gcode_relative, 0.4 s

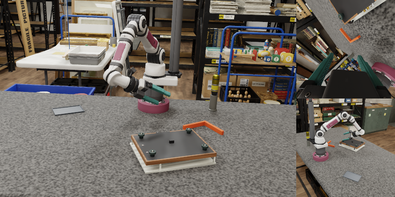R 326 39 171, -37 81 -45, -47 -59 -66, 70. Camera 1596 27 608, -94 -3 -33, -5 100 4

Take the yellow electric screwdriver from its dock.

G91 G1 X-33.8 Y27.9 Z12.6 A0.3 B-10.6 C12.1 S70.5
